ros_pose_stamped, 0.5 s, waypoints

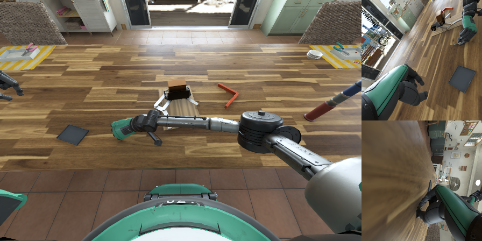R 420 267 12, 62 48 -62, -62 79 -1, 0, tips 15 37 124, 16 59 125, 6 45 63, -10 43 56, -22 42 51. L 457 597 192, 0 1 -100, -72 69 1, 7, tips 14 -31 124, 16 -63 125, 7 -43 74, -10 -40 66, -21 -39 59. Base. Head -1 49. Camera 137 -1 507, 54 -1 -84, -1 -100 0
right_pose: {position: {x: 0.4198, y: 0.2671, z: 0.0121}, orientation: {x: -0.295, y: 0.850, z: 0.138, w: 0.415}}
right_gripper: {position: 0.0003}
right_thumb: {thumb_x: 0.0152, thumb_y: 0.0368, thumb_z: 0.1238}
right_index: {index_x: 0.0157, index_y: 0.0590, index_z: 0.1250}
right_middle: {middle_x: 0.0061, middle_y: 0.0452, middle_z: 0.0628}
right_ring: {ring_x: -0.0097, ring_y: 0.0429, ring_z: 0.0565}
right_little: {little_x: -0.0217, little_y: 0.0418, little_z: 0.0514}
left_pose: {position: {x: 0.4567, y: 0.5975, z: 0.1925}, orientation: {x: -0.392, y: 0.920, z: 0.005, w: 0.002}}
left_gripper: {position: 0.0070}
left_thumb: {thumb_x: 0.0145, thumb_y: -0.0312, thumb_z: 0.1242}
left_index: {index_x: 0.0155, index_y: -0.0629, index_z: 0.1251}
left_middle: {middle_x: 0.0067, middle_y: -0.0435, middle_z: 0.0737}
left_ring: {ring_x: -0.0098, ring_y: -0.0403, ring_z: 0.0659}
left_little: {little_x: -0.0212, little_y: -0.0388, little_z: 0.0593}
base: {forward: 0.0000, left: 0.0000, turn_left: 0.000}
head: {pan: -0.013, tilt: 0.854}

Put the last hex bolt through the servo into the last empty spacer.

right_pose: {position: {x: 0.4326, y: 0.2416, z: 0.0891}, orientation: {x: -0.244, y: 0.877, z: 0.161, w: 0.383}}
right_gripper: {position: 0.0000}
right_thumb: {thumb_x: 0.0163, thumb_y: 0.0438, thumb_z: 0.1214}
right_index: {index_x: 0.0168, index_y: 0.0512, index_z: 0.1226}
right_ring: {ring_x: -0.0098, ring_y: 0.0428, ring_z: 0.0567}
right_little: {little_x: -0.0215, little_y: 0.0418, little_z: 0.0513}
left_pose: {position: {x: 0.4568, y: 0.5975, z: 0.1924}, orientation: {x: -0.392, y: 0.920, z: 0.005, w: 0.002}}
left_gripper: {position: 0.0072}
left_thumb: {thumb_x: 0.0146, thumb_y: -0.0310, thumb_z: 0.1243}
left_index: {index_x: 0.0154, index_y: -0.0627, index_z: 0.1250}
left_middle: {middle_x: 0.0067, middle_y: -0.0436, middle_z: 0.0737}
left_ring: {ring_x: -0.0099, ring_y: -0.0404, ring_z: 0.0660}
left_little: {little_x: -0.0207, little_y: -0.0390, little_z: 0.0586}
